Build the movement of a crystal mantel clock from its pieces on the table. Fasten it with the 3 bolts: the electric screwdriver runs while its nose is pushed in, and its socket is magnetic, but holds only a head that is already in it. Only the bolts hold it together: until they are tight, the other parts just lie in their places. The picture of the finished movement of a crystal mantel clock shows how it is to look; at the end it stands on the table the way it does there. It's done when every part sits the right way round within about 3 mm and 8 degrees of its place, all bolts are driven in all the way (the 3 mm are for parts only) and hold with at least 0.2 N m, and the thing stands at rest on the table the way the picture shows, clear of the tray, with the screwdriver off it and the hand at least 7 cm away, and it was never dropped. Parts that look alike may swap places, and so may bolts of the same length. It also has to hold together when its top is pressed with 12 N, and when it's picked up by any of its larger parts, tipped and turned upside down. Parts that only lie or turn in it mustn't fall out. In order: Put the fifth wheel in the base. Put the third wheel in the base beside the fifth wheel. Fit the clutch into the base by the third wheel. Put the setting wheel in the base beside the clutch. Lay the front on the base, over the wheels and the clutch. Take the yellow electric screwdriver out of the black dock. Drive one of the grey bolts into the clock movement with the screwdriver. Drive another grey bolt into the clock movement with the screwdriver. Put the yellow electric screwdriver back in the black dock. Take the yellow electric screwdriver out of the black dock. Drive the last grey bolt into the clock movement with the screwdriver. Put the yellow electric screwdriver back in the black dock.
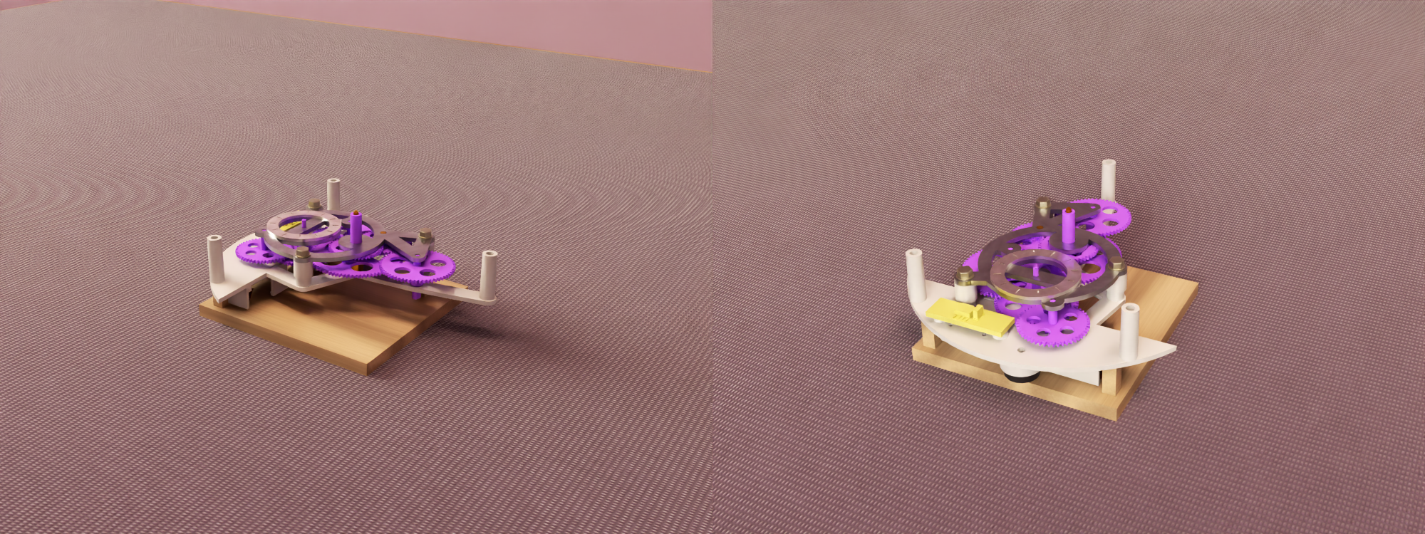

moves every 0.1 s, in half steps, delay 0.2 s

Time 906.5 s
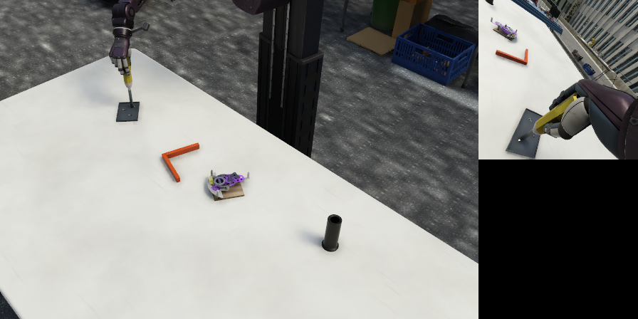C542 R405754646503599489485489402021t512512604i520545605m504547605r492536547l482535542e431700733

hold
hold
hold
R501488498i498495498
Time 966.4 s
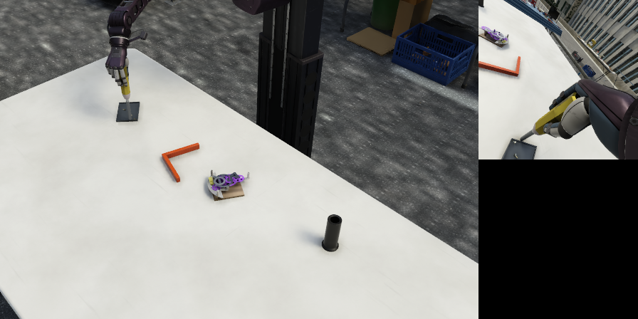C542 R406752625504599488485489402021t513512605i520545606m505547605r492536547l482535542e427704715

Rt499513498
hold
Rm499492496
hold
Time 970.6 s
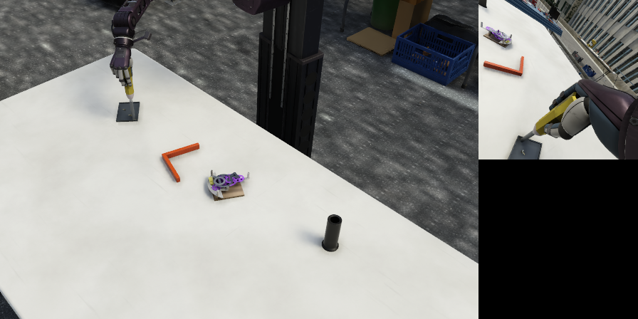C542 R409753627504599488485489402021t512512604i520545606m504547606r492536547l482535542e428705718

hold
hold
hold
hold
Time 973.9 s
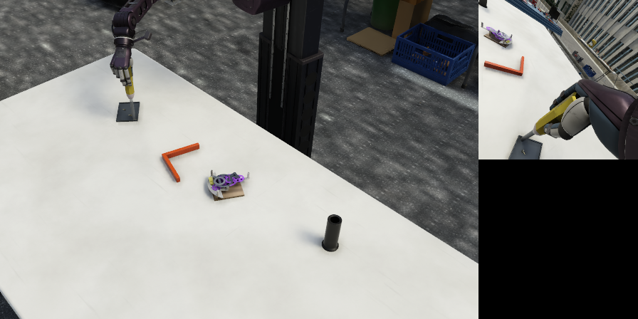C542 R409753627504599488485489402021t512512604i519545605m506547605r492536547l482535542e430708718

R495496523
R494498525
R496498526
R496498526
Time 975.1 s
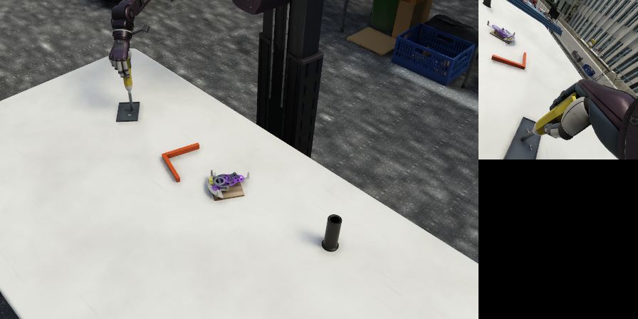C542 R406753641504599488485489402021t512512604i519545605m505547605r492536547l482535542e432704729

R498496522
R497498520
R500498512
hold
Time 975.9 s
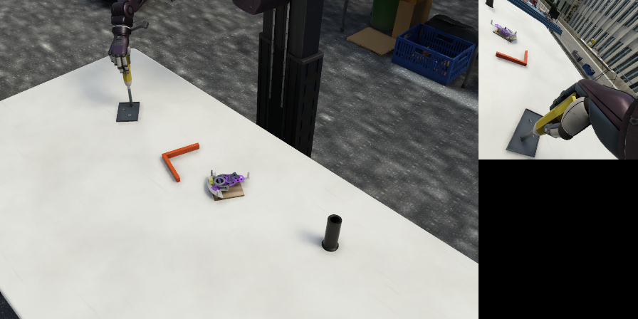C542 R404753647504599488485489402021t512512604i519545605m505547605r492536547l482535542e433702734

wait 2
R503496499
R501486498
R499474494
R486474482
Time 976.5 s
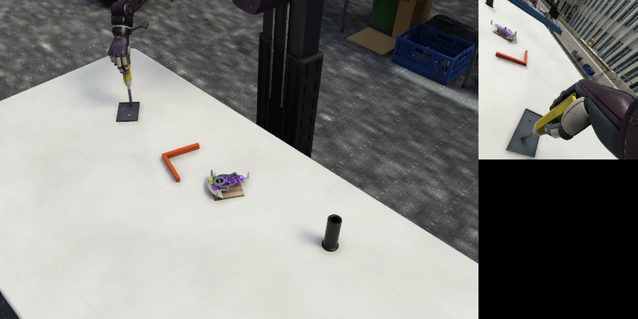C542 R404753647504599488485489402021t512512604i519545605m505547605r492536547l482535542e433702734

R471484468
R461492457
R458496455500500500500
R462496460
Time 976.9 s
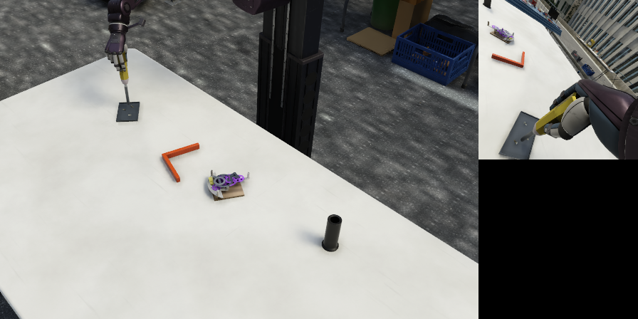C542 R401749644504599488485488402021t512512604i519545605m505547605r492536547l482535542e431702730

R466492464
R470492469
R476496474
R485500479
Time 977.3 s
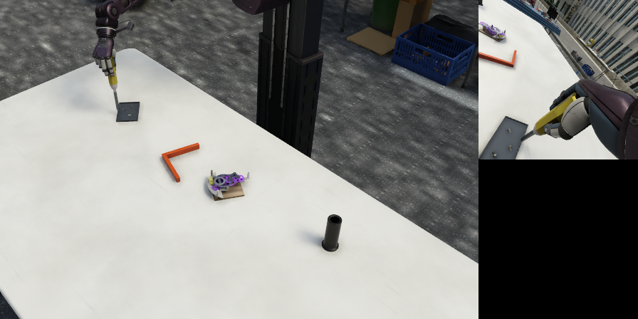C542 R393749636504599488485489402021t512512604i519545605m505547605r492536547l482535542e428703719

R492502486
R497502493
hold
hold
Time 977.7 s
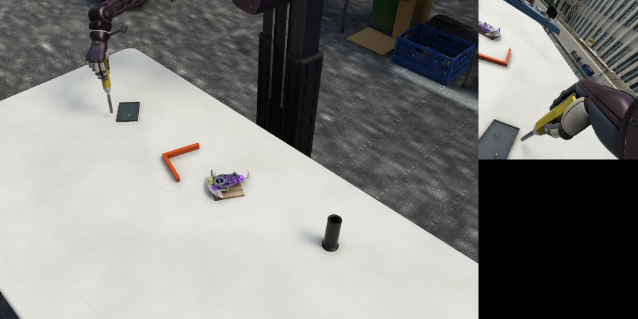C542 R389749631504599488485488402021t512512604i519545605m505547605r492536547l482535542e427703713

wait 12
Ri499496499
hold
hold
hold
hold
hold
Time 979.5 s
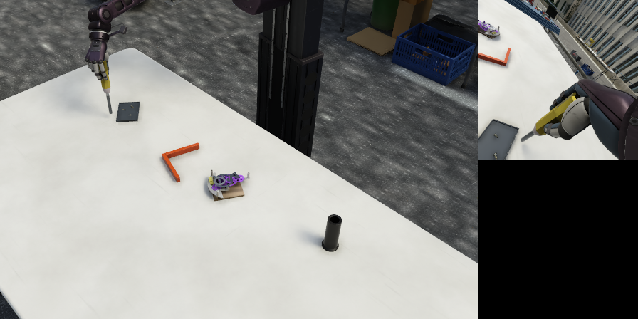C542 R389750631504599488485488402021t512512604i519545606m505547605r492536547l482535542e427704713

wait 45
R510496506
R521496515
R530496528
R536496537498500499500
R538498540e510490556
R539498539
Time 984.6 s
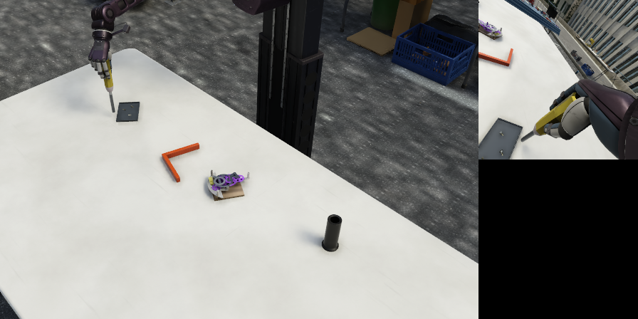C542 R392750634504599488485488402021t512512604i519545606m505547605r492536547l482535542e428704717

R535498534
R530498528
R522502521
R516508512
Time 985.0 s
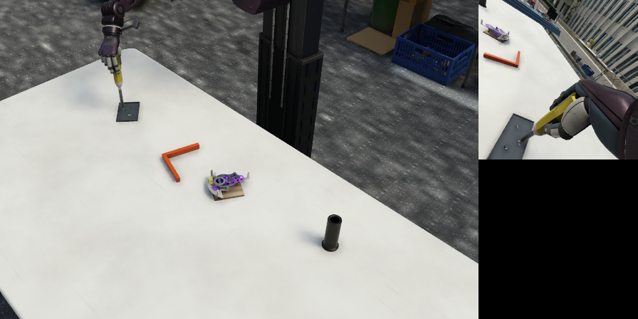C542 R399750642504599487485488402021t512512604i519545606m505547605r492536547l482535542e430702727

R508506505
R504502500
hold
hold
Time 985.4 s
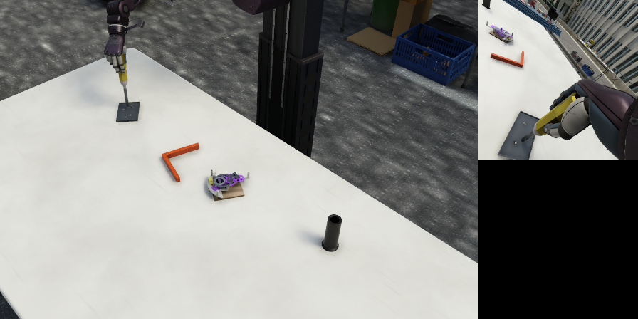C542 R402751645505599487485488402021t512512604i519545606m505547605r492536547l482535542e431702731

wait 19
Ri500496499
hold
hold
hold
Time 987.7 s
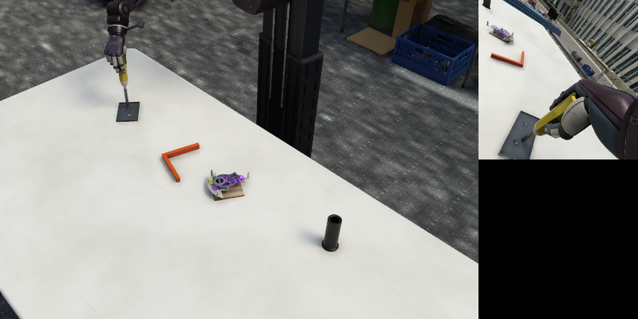C542 R402751645505599487485488402021t512512604i520545606m505547605r492536547l482535542e431702731

hold
hold
hold
hold
hold
Ri499496498
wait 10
Rt501513499
hold
hold
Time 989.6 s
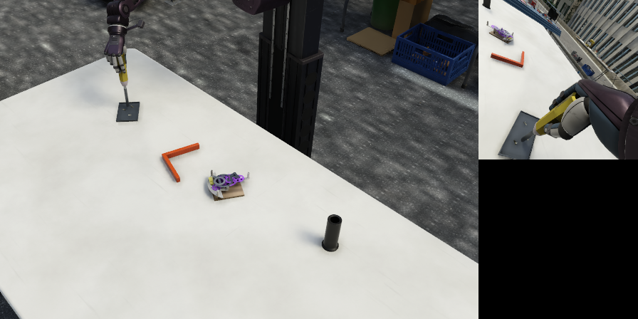C542 R402751645505599487485488402021t512512604i520545605m505547605r492536547l482535542e431702731

Rt501513498
hold
hold
hold
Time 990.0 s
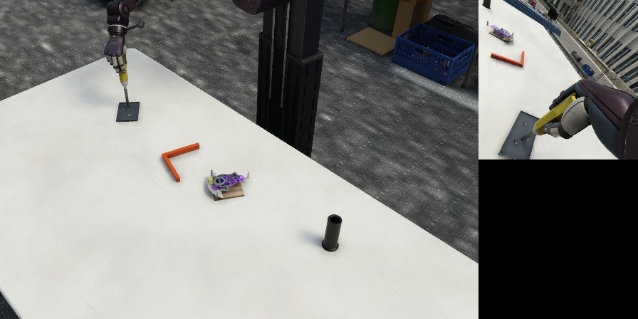C542 R402751645505599487485488402021t513513605i520545605m505547605r492536547l482535542e431702731

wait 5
R503498502t500512498
R507498504
R508498505
R511498505
R511498505
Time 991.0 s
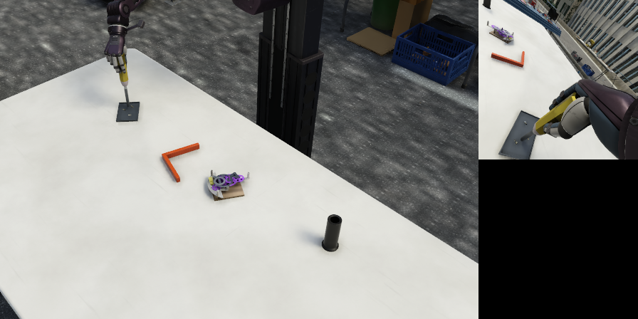C542 R402751645505599487485488402021t513513605i520545605m505547605r492536547l482535542e432702732

R510498506
R508498505
R508500505
hold
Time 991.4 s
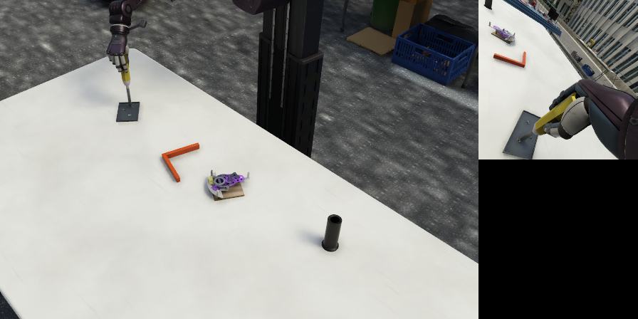C542 R403752646505599487485488402021t513513605i520545605m505547605r492536547l482535542e432701733

R505500503
R504500500
R504502500
R503502499
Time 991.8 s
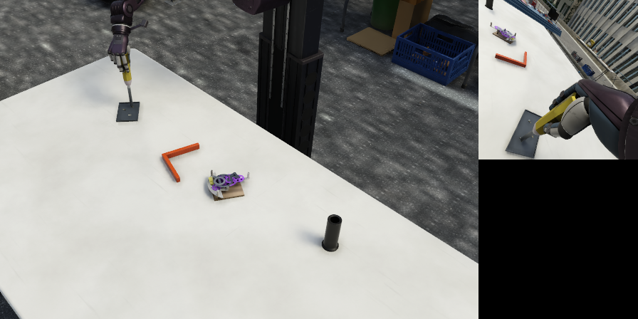C542 R404752647505599487485488402021t513513605i520545605m505547605r492536547l482535542e433701734

hold
R503500499i498495498
R503500499
R501502498t499513498
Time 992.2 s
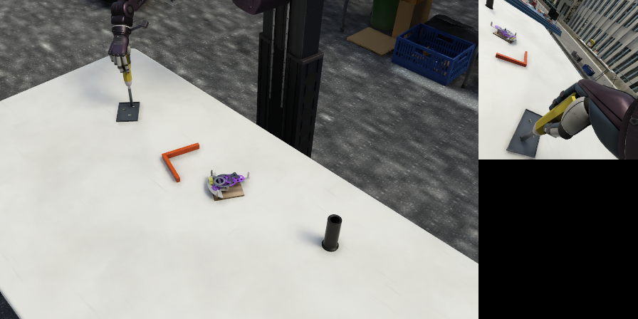C542 R405753647505599487485488402021t513513605i520545605m505547605r492536547l482535542e433702734

R503498499
R503496499
hold
hold
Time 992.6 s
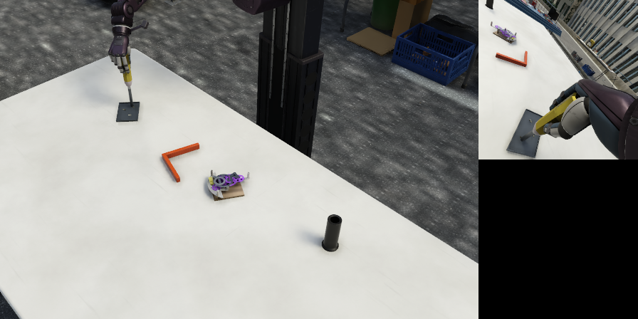C542 R405753647505599487485488402021t512513604i520545605m505547605r492536547l482535542e433702734

hold
Ri499496499
hold
hold
Ri499495498
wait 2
Ri499496498
R504498498
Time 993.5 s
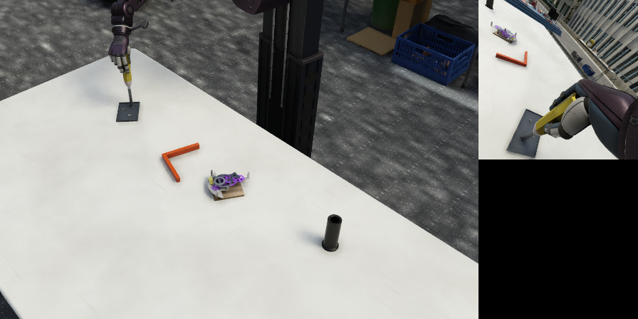C542 R405753647505599487485488402021t512513604i520545605m505547605r492536547l482535542e433702734

R505498496
R506498499
R503498502
R500500504
R497500501
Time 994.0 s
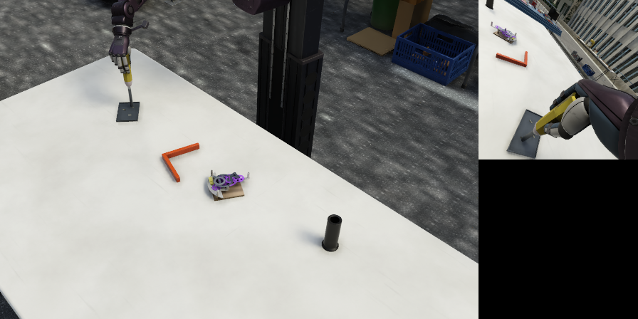C542 R405753647505599487485488402021t512513604i519545605m505547605r492536547l482535542e433702734

R498498496
R501498494500500500500
hold
R504498500
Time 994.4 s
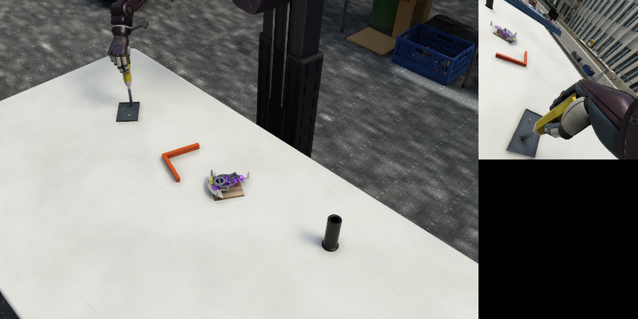C542 R404753647505599487485488402021t512513604i519545605m505547605r492536547l482535542e433702734

hold
hold
hold
hold
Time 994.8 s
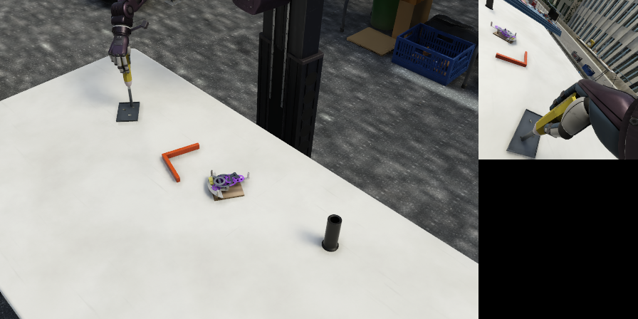C542 R405753647505599487485488402021t512513604i519545605m505547605r492536547l482535542e433702734

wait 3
Re511522497
hold
hold
R503498499
R511498497
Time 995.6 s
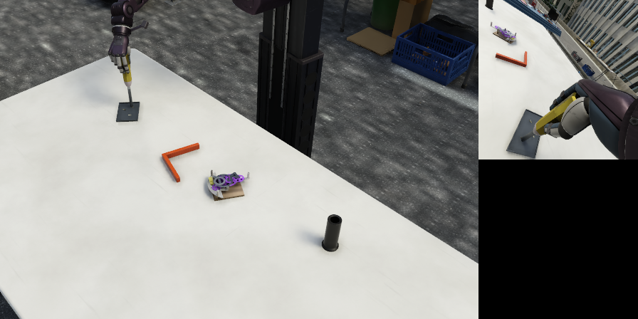C542 R405753647505599487485487402021t512513604i519545605m505547605r492536547l482535542e434705734

R519498496
R525498494
R526496493
R522496488
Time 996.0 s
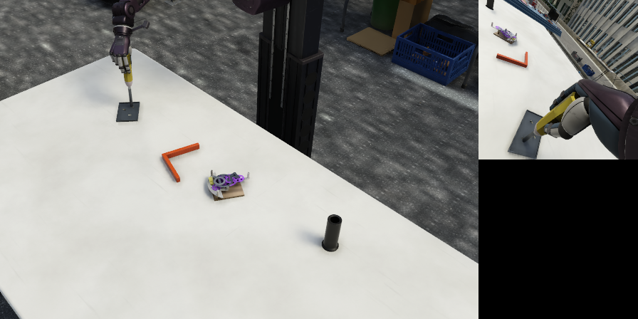C542 R406753647505599487485488402021t512513604i519545605m505547605r492536547l482535542e435705734

R517498480
R511498474t501512498
R506498471
R504498472
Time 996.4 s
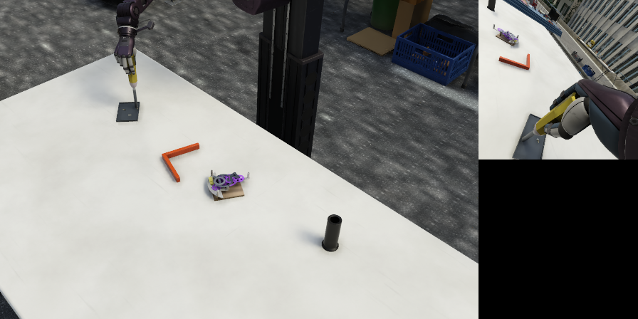C542 R410753645505599487485488402021t512513604i519545605m505547605r492536547l482535542e435706734

R502496473
R502496473
R502498473
R502498473
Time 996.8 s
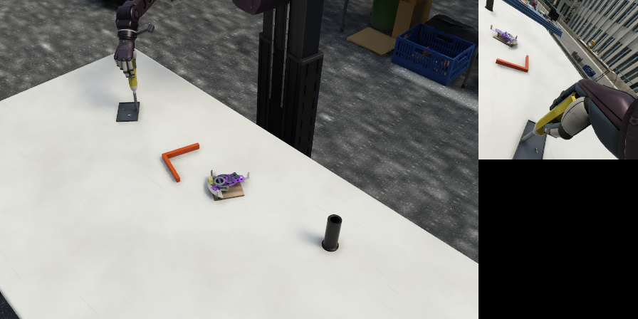C542 R411753639505599487485488402021t512512604i519545605m505547605r492536547l482535542e434708729

R502496473
R503496476t500513498
R504496482
R504498490
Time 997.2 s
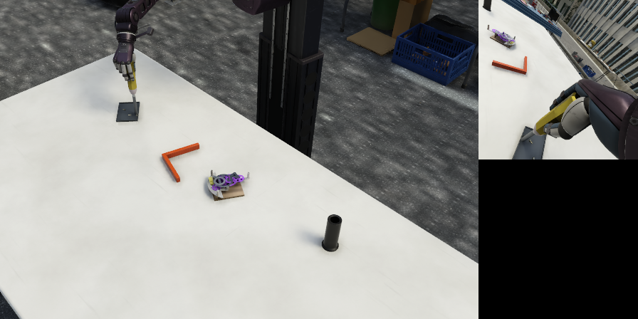C542 R411753634505599487485488402021t512512604i519545605m505547605r492536547l482535542e433709724

hold
hold
R503496499
hold
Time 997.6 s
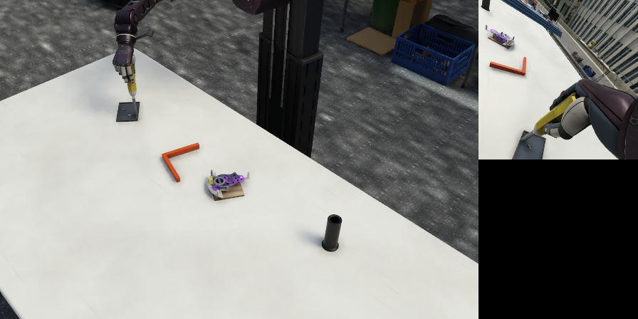C542 R411753632505599487485488402021t512512604i519545605m505547605r492536547l482535542e433710722

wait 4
R500488500
R496478502
R480476502
R462484500
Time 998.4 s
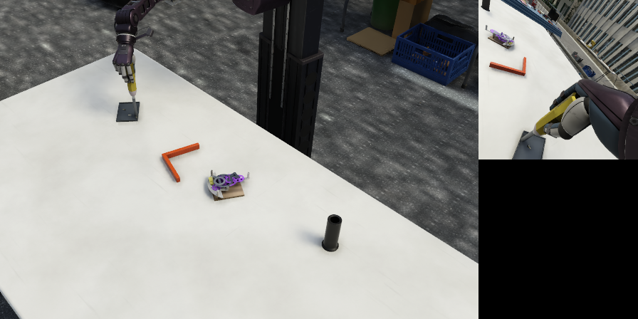C542 R411752632505599487485488402021t512512604i519545605m505547605r492536547l482535542e433710722

R448488496
R442490495
R446492497
R452494498
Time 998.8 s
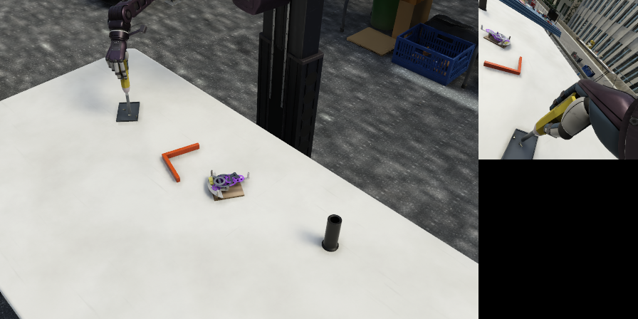C542 R404749632505599487485488402021t512512604i519545605m505547605r492536547l482535542e431708720

R461494499
R468496499
R475500499
R484502499
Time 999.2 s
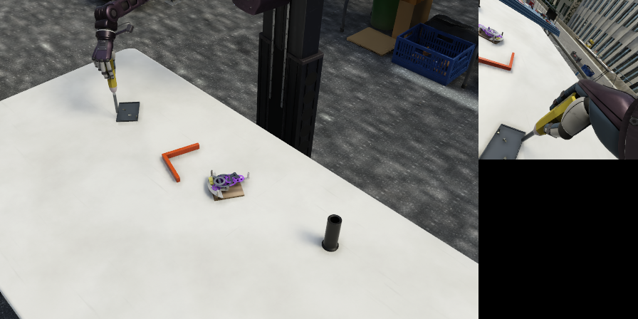C542 R393749632505599487485487402021t512512604i519545605m505547605r492536547l482535542e429706715

R493502500
hold
hold
hold
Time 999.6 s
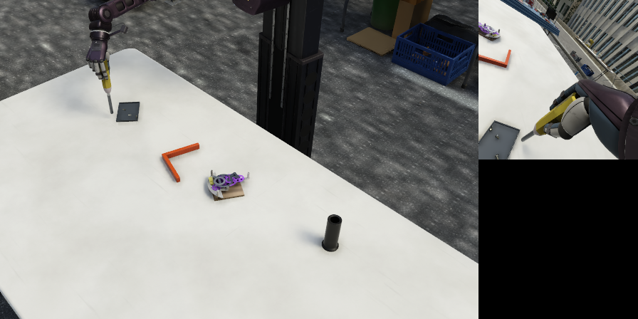C542 R389749632505599487485488402021t512512604i519545605m505547605r492536547l482535542e428706713

R503496499
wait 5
Ri500496499
hold
hold
hold
hold
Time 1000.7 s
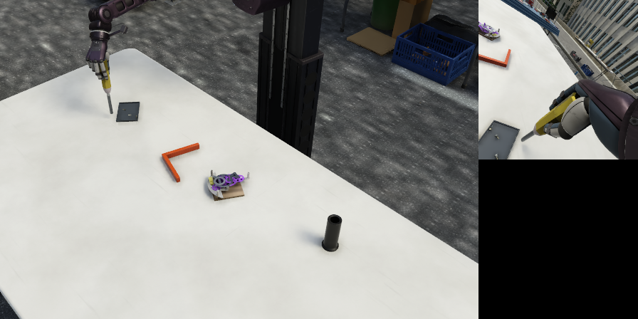C542 R389749632505599487485488402021t512512604i520545605m505547605r492536547l482535542e428706713

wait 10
Ri498496498
hold
hold
Ri499496499
hold
hold
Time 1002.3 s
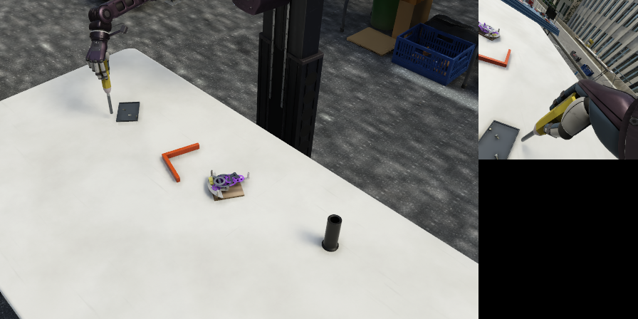C542 R389749632505599487485488402021t512512604i519545605m505547605r492536547l482535542e428706713

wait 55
R509496501
R520498503
R535500505
R546500510
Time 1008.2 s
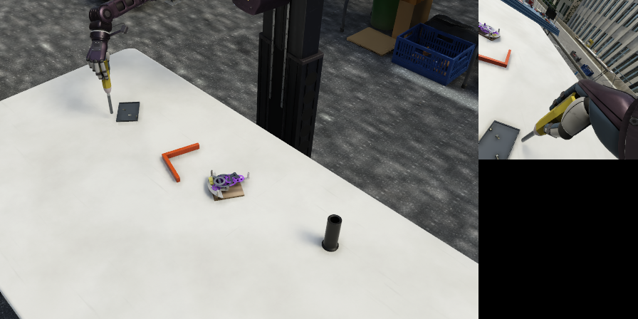C542 R390749632505599487485487402021t512512604i520545606m505547605r492536547l482535542e428706713

R552500511499500497500
R555500513
R555500511
R550500510
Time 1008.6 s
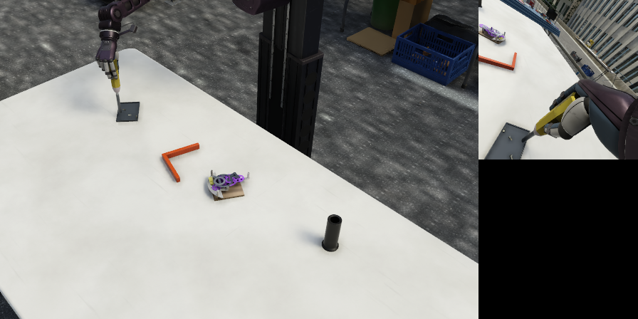C542 R398750633505599486485487402021t512512604i520545606m505547605r492536547l482535542e430707718

R542502508
R535506505
R526510504
R513514501
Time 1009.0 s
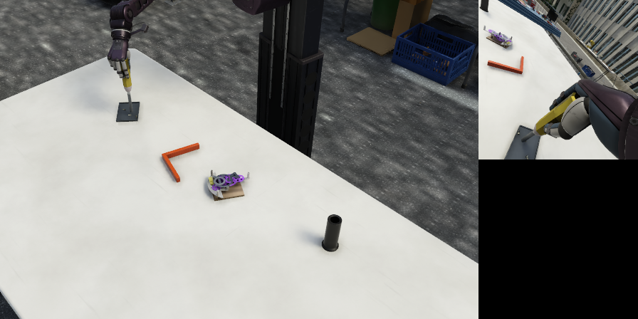C542 R407751635506599486485487402021t512512604i520545606m505547605r492536547l482535542e432708724

R506512499
R504506498
hold
hold
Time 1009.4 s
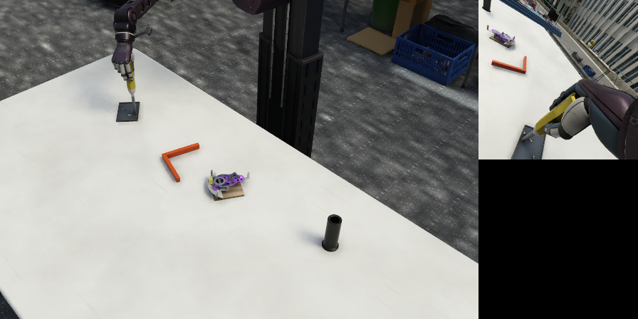C542 R409754636506599486485487402021t512512604i520545606m505547605r492536547l482535542e434709725

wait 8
R497498501501504498500
R485498502499516490500
R472498506497526482500
R467500508496530476500
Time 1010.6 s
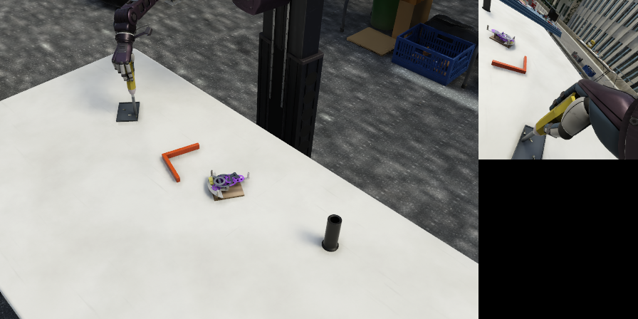C542 R409754636506599486484488402021t512512604i520545606m505547605r492536547l482535542e434709725

R468502510498532477500e497494501
R468504513498532477500
R469504516497530479500
R471506517495530478500
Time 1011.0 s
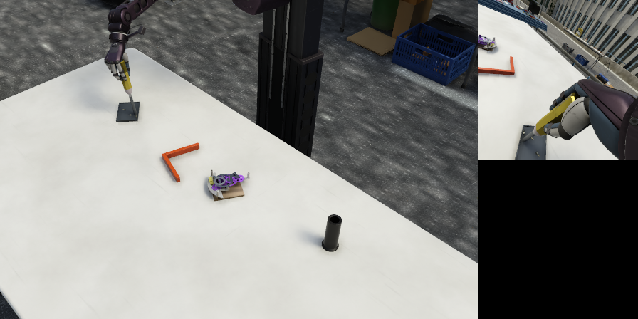C542 R403754637518597482464490407021t512512604i520545606m505547605r492536547l482535542e434709725

R472506518495532478500
R473508521498532477500
R475510522498530477500
R476512523498530477500
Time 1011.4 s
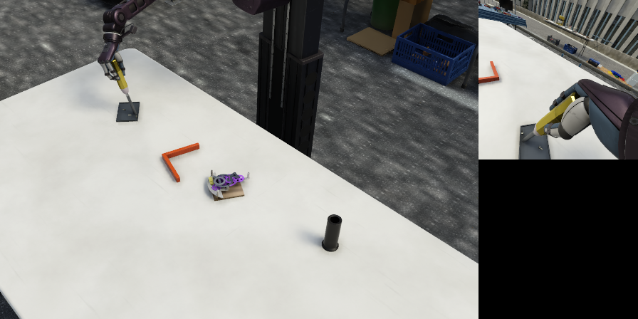C542 R397756640528593474444494417021t512513604i520545606m505547605r492536547l482535542e434709726

R476514523497530479500
R478516524498530480500
R479518527498530480500
R482518529499532478500
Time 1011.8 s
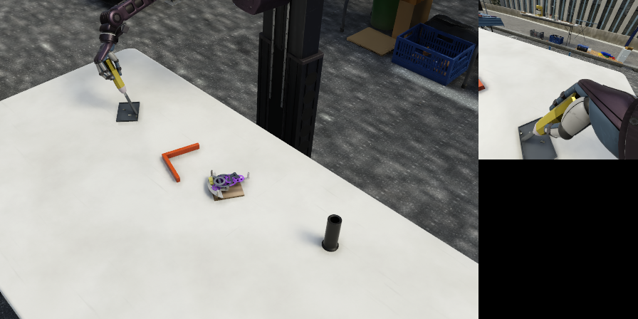C542 R392758645536587466428503431021t512513604i520545606m505547605r492536547l482535542e435710727

R485518528498532477500
R489520529498530477500
R491522530499528478500
R492522532499528478500
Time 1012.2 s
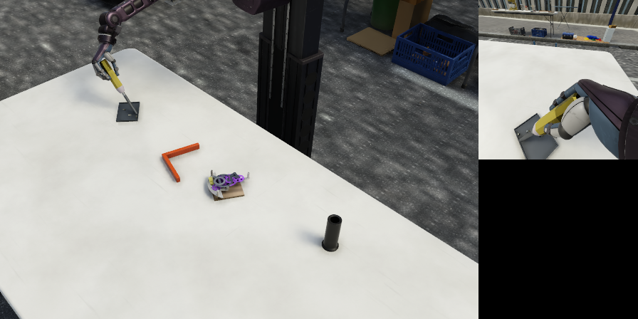C542 R388762650541580456416514448021t512513604i520545606m505547605r492536547l482535542e436711728

R494522532498530477500
R497524531498530477500
R498524529498530477500t499512498
R501526529498528477500
